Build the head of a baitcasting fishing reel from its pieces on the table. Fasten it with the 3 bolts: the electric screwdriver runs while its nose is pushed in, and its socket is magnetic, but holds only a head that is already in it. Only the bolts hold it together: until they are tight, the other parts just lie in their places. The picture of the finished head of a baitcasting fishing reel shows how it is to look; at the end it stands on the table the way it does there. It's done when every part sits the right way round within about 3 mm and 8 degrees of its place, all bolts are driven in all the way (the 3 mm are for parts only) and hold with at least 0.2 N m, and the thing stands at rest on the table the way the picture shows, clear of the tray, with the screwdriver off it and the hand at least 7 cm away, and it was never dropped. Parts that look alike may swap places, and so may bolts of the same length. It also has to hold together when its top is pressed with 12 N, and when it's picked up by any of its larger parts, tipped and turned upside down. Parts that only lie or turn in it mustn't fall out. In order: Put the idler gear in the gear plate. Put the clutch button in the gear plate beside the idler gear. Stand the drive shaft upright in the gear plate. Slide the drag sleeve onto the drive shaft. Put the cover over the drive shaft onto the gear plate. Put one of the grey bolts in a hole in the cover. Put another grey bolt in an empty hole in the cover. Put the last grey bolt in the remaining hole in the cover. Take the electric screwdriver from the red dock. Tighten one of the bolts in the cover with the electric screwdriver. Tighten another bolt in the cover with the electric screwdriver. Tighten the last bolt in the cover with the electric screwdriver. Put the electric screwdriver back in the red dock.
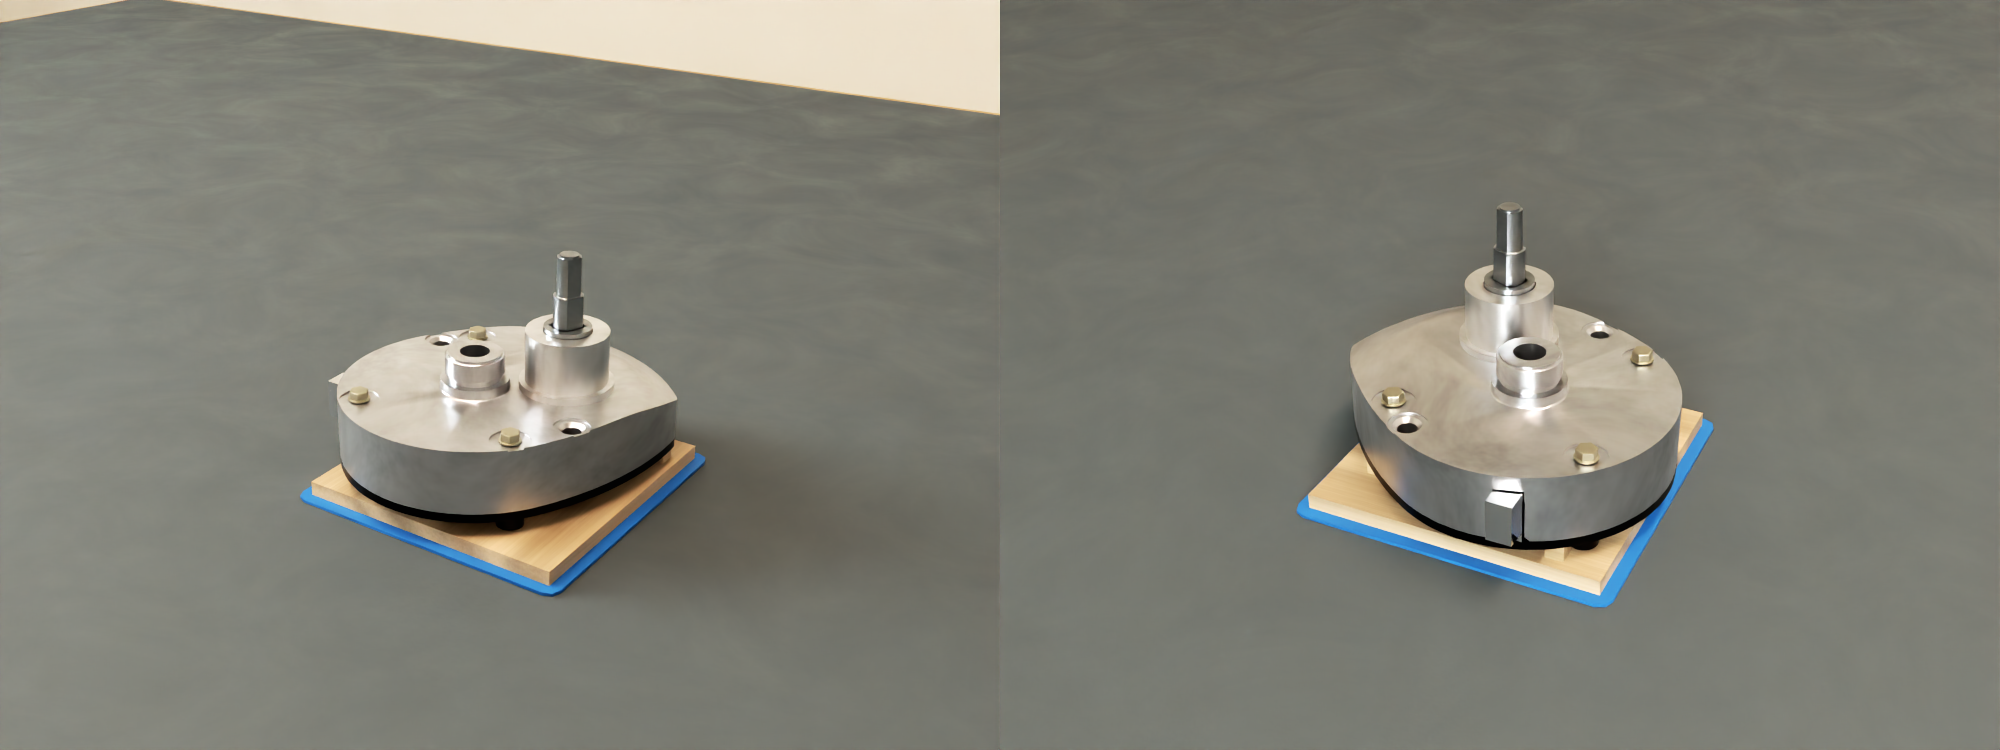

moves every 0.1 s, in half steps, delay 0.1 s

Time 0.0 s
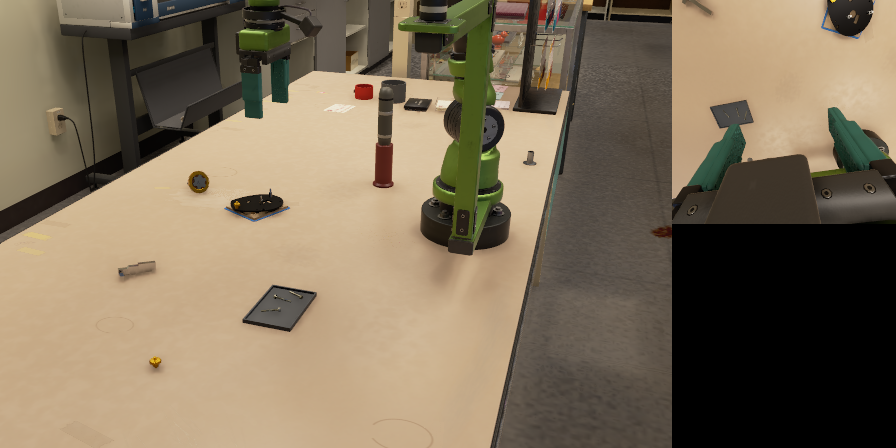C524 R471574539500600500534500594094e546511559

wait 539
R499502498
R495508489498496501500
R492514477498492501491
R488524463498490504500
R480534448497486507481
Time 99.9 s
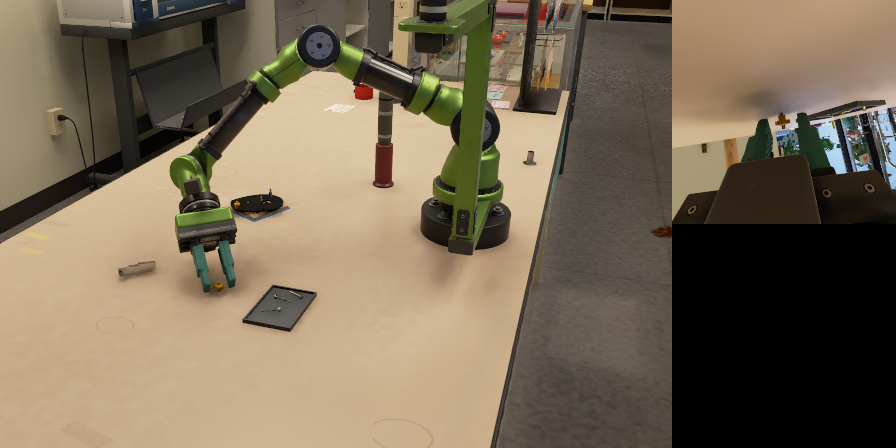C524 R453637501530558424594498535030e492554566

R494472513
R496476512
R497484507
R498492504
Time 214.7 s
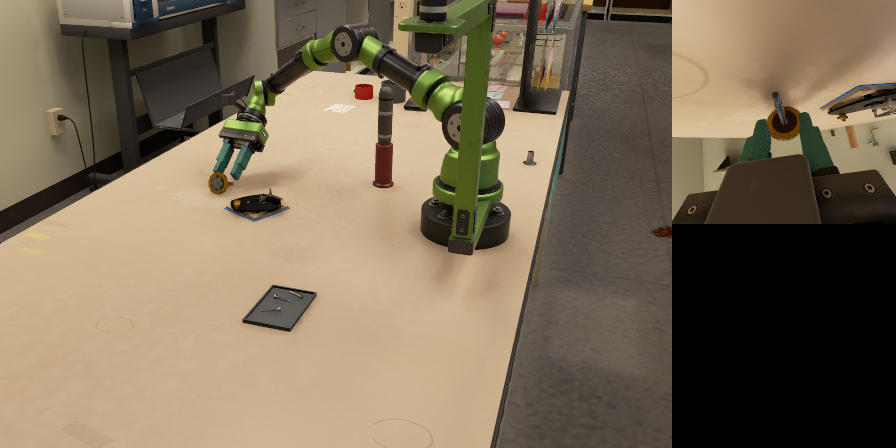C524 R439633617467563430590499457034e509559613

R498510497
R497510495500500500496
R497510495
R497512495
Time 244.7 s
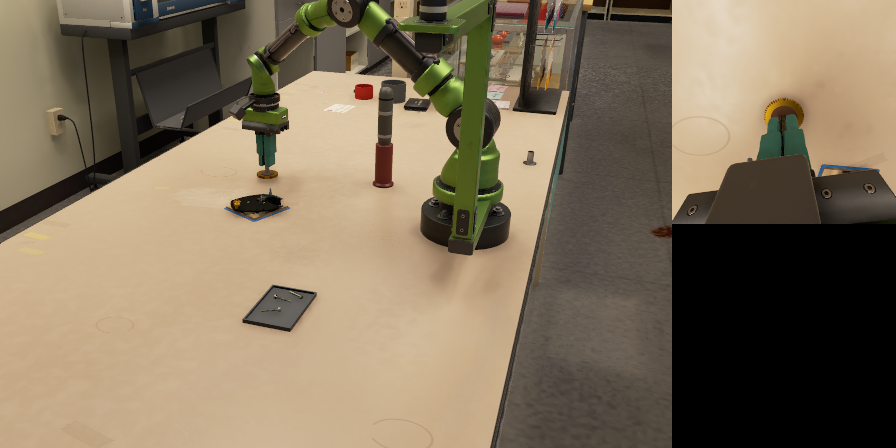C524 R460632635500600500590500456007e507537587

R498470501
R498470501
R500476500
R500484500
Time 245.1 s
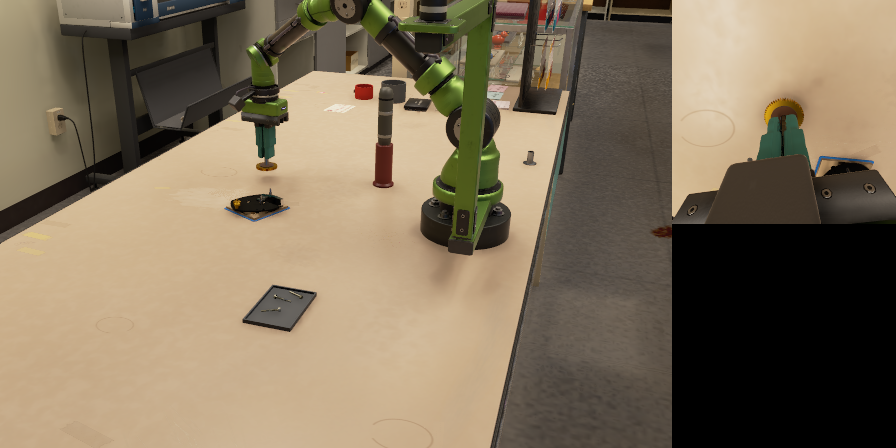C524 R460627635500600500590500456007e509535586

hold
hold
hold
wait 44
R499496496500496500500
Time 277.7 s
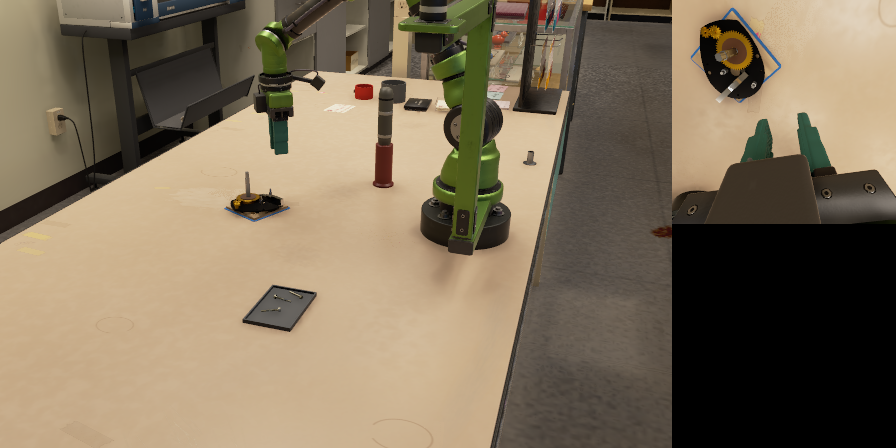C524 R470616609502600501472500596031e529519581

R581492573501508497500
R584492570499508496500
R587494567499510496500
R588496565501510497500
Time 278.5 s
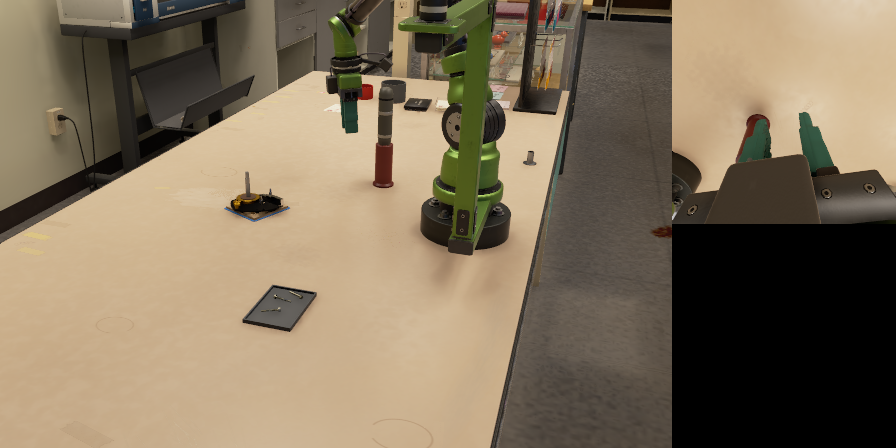C524 R510613641507600499486502599034e543515586

R598498548502510496500
R599498545499508496500
R600500540499508496500
R601502537501508497500
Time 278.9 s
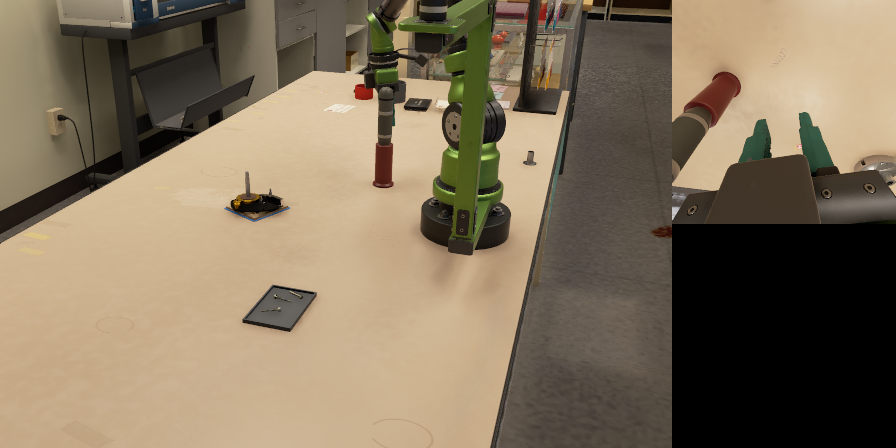C524 R533612651509600499492502600034e548515589

R601504534501508497500
R605506532501508494500
R605508529501510494500
R605510525501510497500e511510524
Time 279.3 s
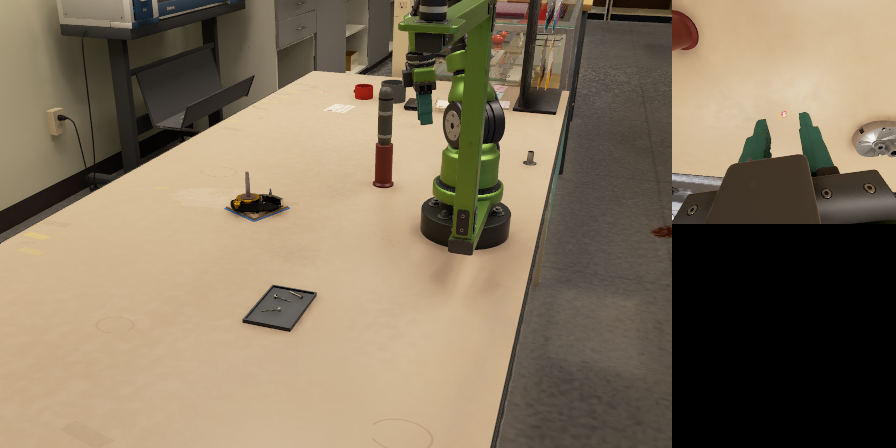C524 R556614658512599499499502600034e552516593

R606512519501508497500e502512525
R606516516502508496500e498514530
R606518512502508496500e501518535
R606520509501508494500e500522540
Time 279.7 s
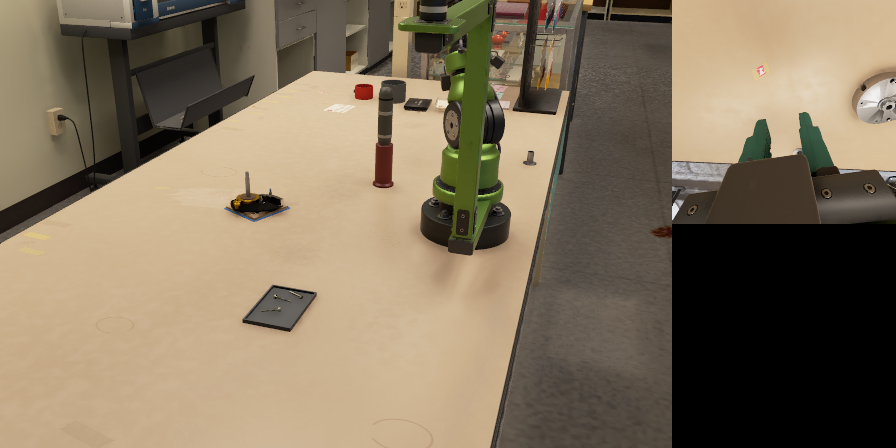C524 R579617662514599498506501600034e554518599

R606522505501510494500e499528546
R602528503501510497500e500534550
R600536499502508496500e505540554
R589538497502506496500e505542552
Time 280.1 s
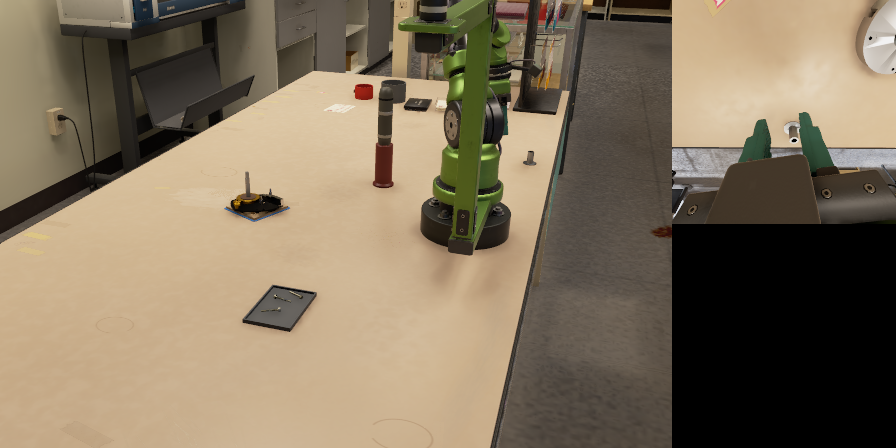C524 R603623663516599497513501599034e554525609

R573536495501506497500e506542546
R554530495501504497500e505536537
R536522496501502497500e499528527
R521512499502502499500
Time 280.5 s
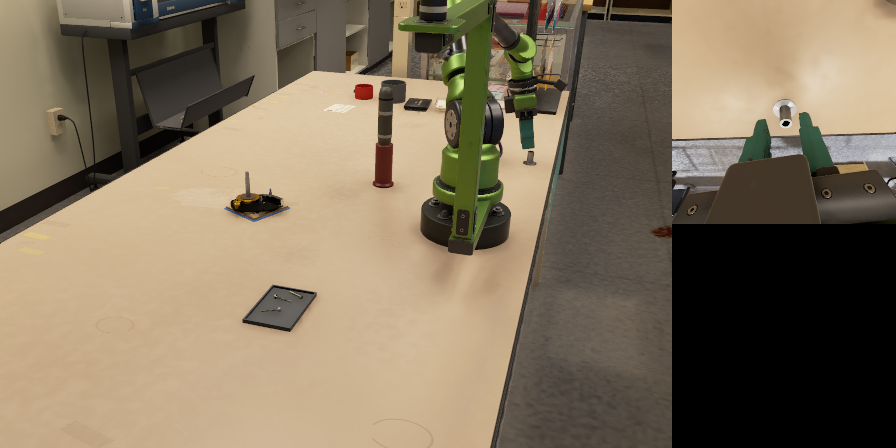C524 R617630662518598497516500599034e556534619

hold
hold
hold
hold
hold
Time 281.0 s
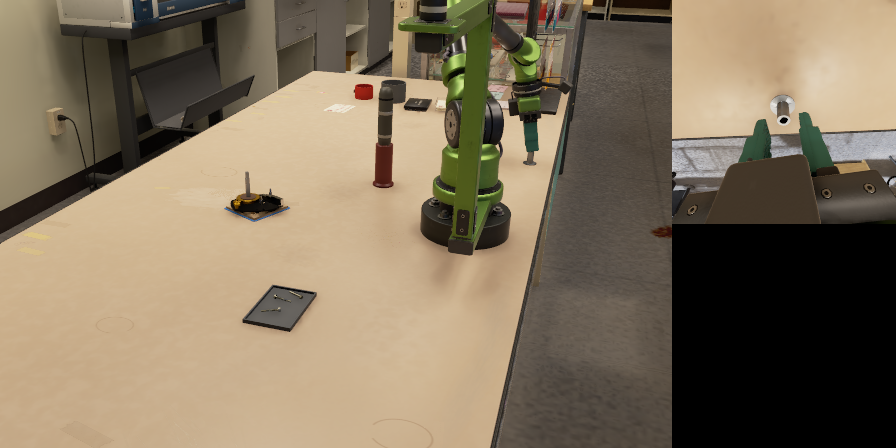C524 R619631662518598497517499599034e556536621

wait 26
R500502500e490508507
R500504500
R500508500e491512508
R500510500
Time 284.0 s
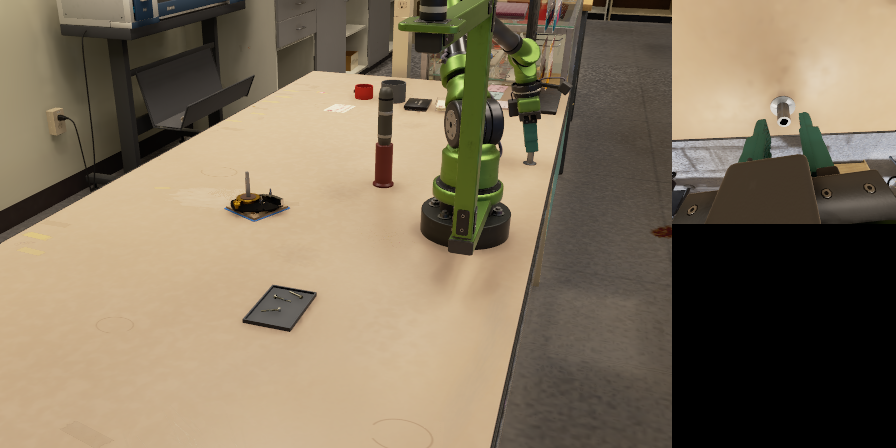C524 R619631662518598497517499599034e555537622

R500512500
R500512500500500500496
R500512500
R500514500
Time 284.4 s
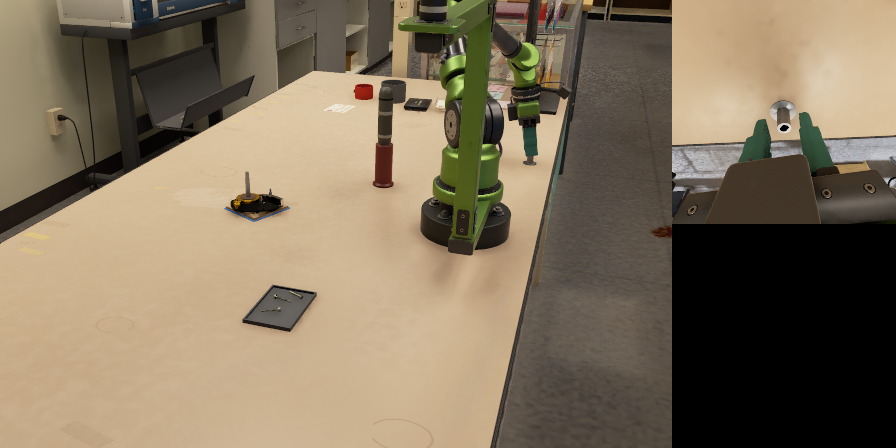C524 R619634662518598497517499599034e554539623

R502514499500500500506
R502512499
R500510500
R500506500
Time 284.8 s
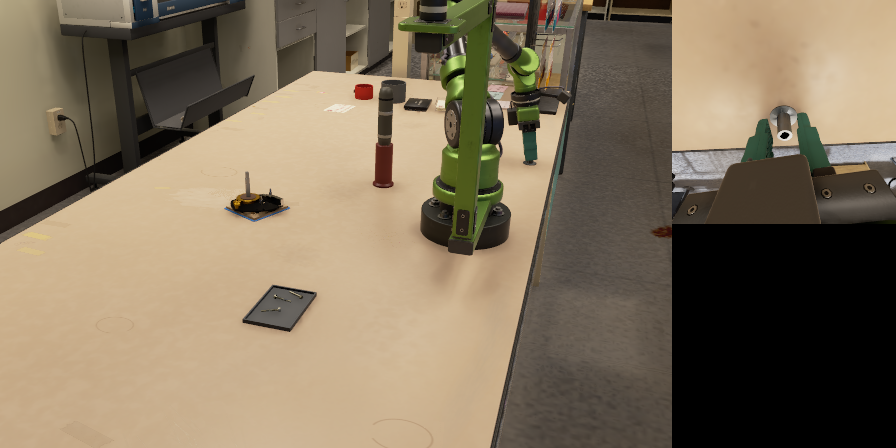C524 R619637662518598497517499599030e555540624

hold
R500500500500500500492
hold
R500500500500500500492
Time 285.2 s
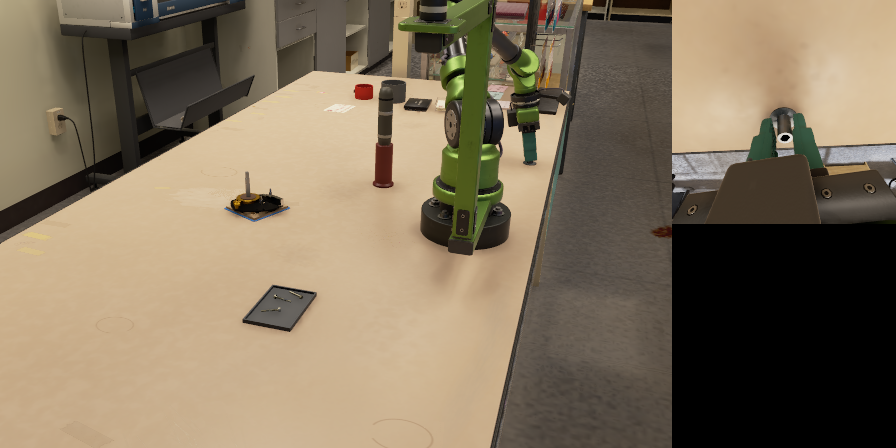C524 R619637662518598497517500599022e555540625

hold
R500500500500500500494
hold
R500500500500500500494
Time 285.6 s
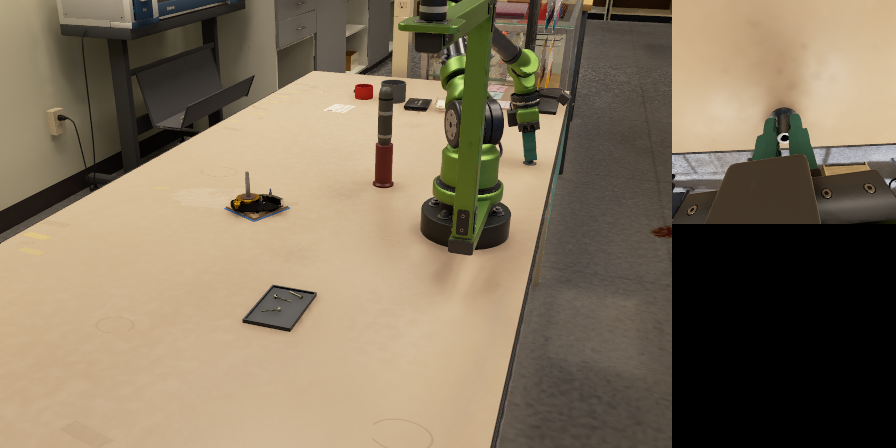C524 R619637662518598497517500599015e555540625

R500498500
R500492500
R500482500
R500472500e491492494
R498470501
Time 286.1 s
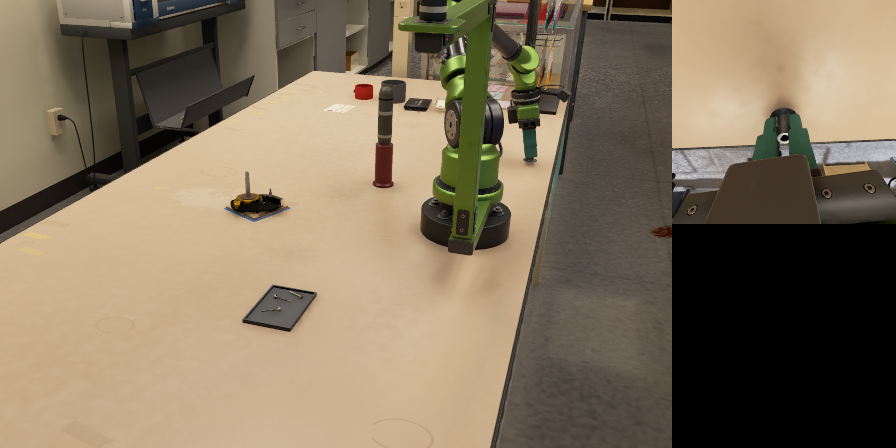C524 R619636662518598497517500599015e555539624

R498474501
R500484500
hold
hold
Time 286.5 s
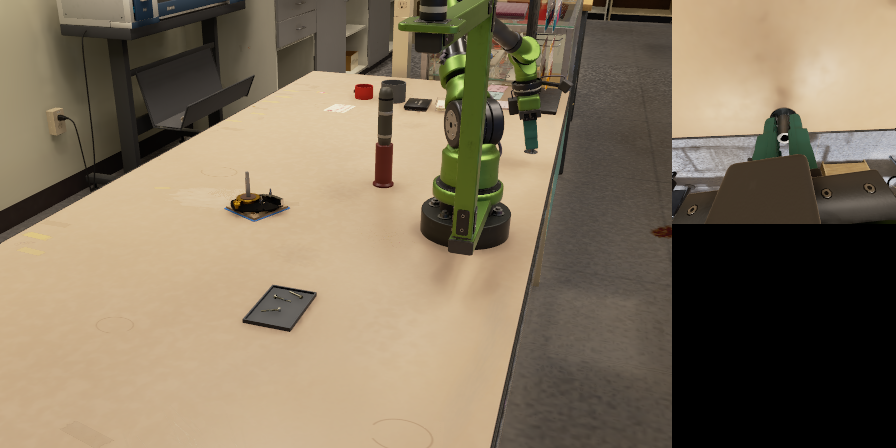C524 R619630662518598497517500599015e553537622

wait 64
R498496501
R489488502500498500500
R478478503500496500500
R463470502500492500500
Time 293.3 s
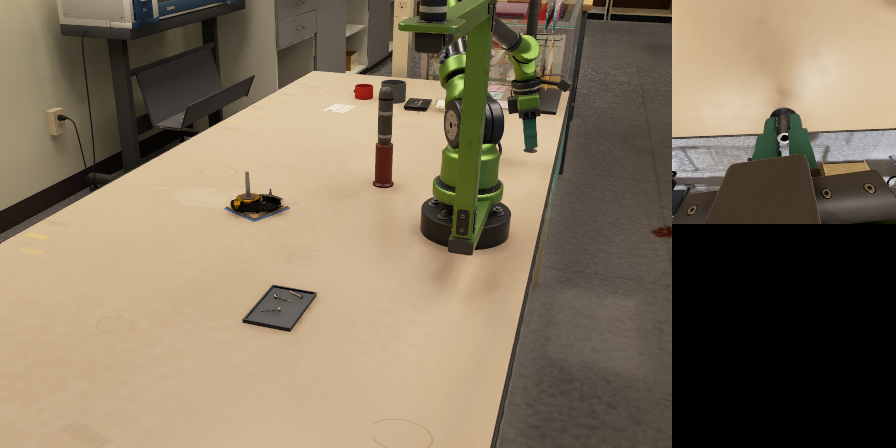C524 R618629662518598497517500599015e553537621

R447462503498490501500
R428454504498488501500
R417454504499484503500
R410460501499482503500e458472451
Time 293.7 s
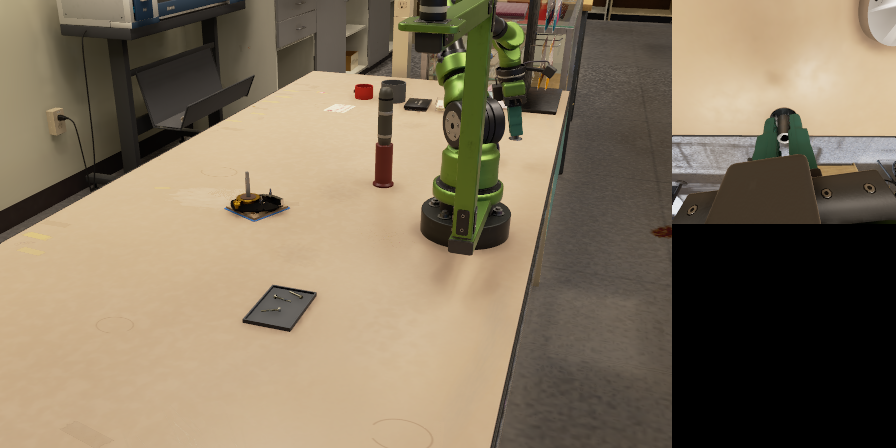C524 R606621663518598499509500600015e546530614

R407466501498482501500
R402470497498482501500
R400474494499482503500
R401480491499482503500e473482448
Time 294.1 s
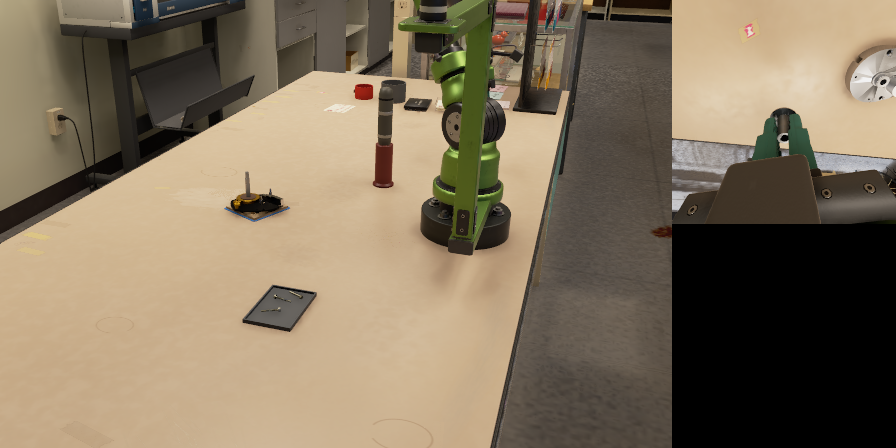C524 R588613663517598500497500600015e538524603

R401482488498482501500
R401484484498480501500
R401488481501480502500
R401490476501482502500e484490453
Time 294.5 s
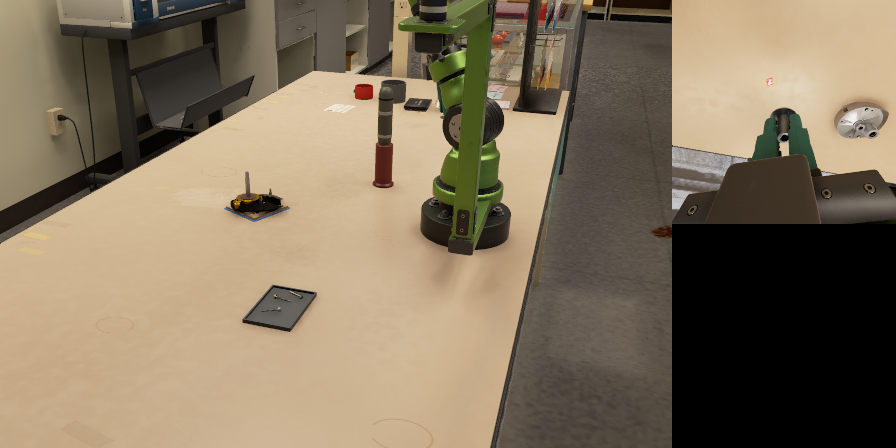C524 R563608660516599503481500598015e533520591

R403492473498482501500
R404494470498482501500
R403496468500482500500
R403498465500482500500
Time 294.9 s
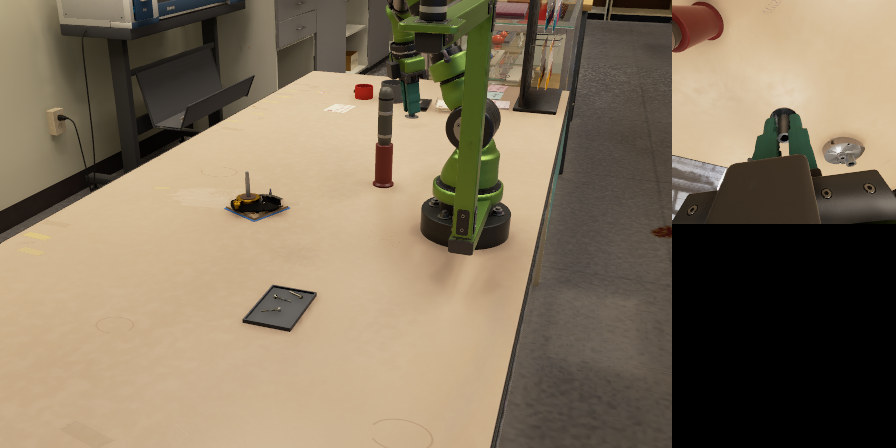C524 R542606655515599505467500594015e530518581

R405500461501480502500
R408502458501480502500e489500464
R410502454498482501500
R411502451498482501500
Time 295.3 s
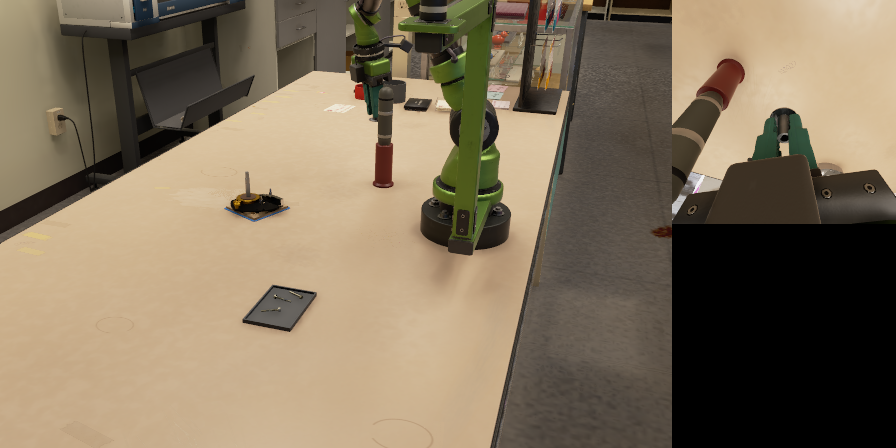C524 R520606646514599508453499588015e528517573

R411504448500480500500
R413504447500480500500
R415506443500482500500e480508470
R417506442500482500500
